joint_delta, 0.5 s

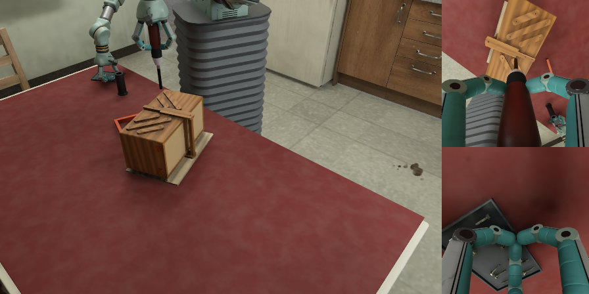R joints 78 29 -115 78 -111 61 -143, 547 -181 1, 6 8 -99, 100 -3 6, 3, tips 0 -9 130, 10 6 131, -7 4 130. L joints 142 70 -126 94 -119 128 -16, 414 487 402, 1 0 -100, 99 16 1, 27, tips 0 24 132, 17 -11 131, -17 -11 131. Torso joints 401. Base. Camera 627 1545 835, -29 -74 -61, -93 38 -1

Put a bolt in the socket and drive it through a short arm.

R517510498523498511506497t500501500i496497498m502499498 L503500500501499503499485t500492497i476509479m522507484 B500500500
